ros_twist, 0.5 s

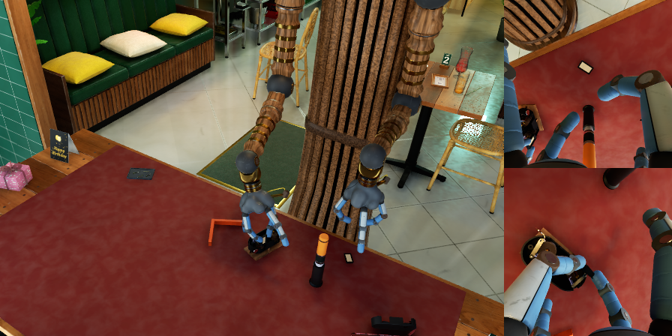R 557 -36 104, 15 38 -91, 94 -33 2, 20, tips 0 -19 178, 115 0 177, 1 21 178, -116 0 177. L 405 249 192, 0 0 -100, -39 92 0, 46, tips 0 33 163, 145 0 159, 0 -33 163, -146 0 157. Base. Camera 1633 504 1267, -71 -40 -58, -51 86 4

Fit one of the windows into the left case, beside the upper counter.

right_twist: {linear: {x: 0.000, y: -0.005, z: -0.020}, angular: {x: 0.00, y: 0.00, z: 0.00}}
right_gripper: {position: 0.005}
right_thumb: {thumb_x: 0.000, thumb_y: 0.000, thumb_z: 0.000}
right_index: {index_x: 0.000, index_y: 0.000, index_z: 0.000}
right_middle: {middle_x: -0.001, middle_y: 0.002, middle_z: 0.000}
right_ring: {ring_x: 0.000, ring_y: 0.000, ring_z: 0.000}
left_twist: {linear: {x: 0.000, y: 0.000, z: 0.000}, angular: {x: 0.00, y: 0.00, z: 0.00}}
left_gripper: {position: 0.046}
left_thumb: {thumb_x: 0.000, thumb_y: 0.000, thumb_z: 0.000}
left_index: {index_x: 0.000, index_y: 0.000, index_z: 0.000}
left_middle: {middle_x: 0.000, middle_y: 0.000, middle_z: 0.000}
left_ring: {ring_x: 0.000, ring_y: 0.000, ring_z: 0.000}
cmd_vel: {linear: {x: 0.000, y: 0.000}, angular: {z: 0.000}}
